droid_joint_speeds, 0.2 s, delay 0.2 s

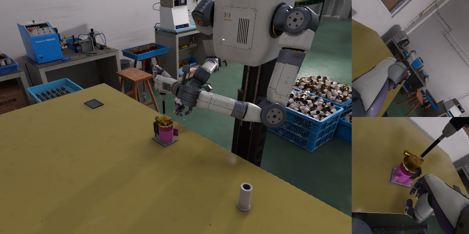R joints -36 14 -26 134 -33 -72 52, 273 -166 92, 0 0 -100, 94 -35 0, 4, tips 17 33 106, 18 61 107, 6 43 74, -10 40 66, -21 39 59. L joints 18 4 -47 97 96 -44 19, 352 -214 333, -64 -76 6, -77 64 -4, 0, tips 66 -94 80, 22 -48 82, 5 -46 81, -11 -41 77, -29 -49 77. Torso joints 811. Base. Camera 1022 603 712, -58 -64 -50, -73 68 -2

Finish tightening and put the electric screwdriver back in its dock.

[0.00, 0.00, 0.00, 0.00, 0.00, 0.00, 0.00, 0.96, 0.000, 0.000, 0.000, 0.000, 0.000, 0.000, 0.000, 0.000, 0.000, 0.000, 0.000, 0.000, 0.000, 0.000, 0.000, -0.10, 0.00, -0.03, -0.02, 0.00, 0.02, -0.13, 1.00, 0.000, 0.000, 0.000, 0.000, 0.000, 0.000, 0.000, 0.000, 0.000, 0.000, 0.000, 0.000, 0.000, 0.000, 0.000, 0.000, 0.000, 0.000, 0.00]
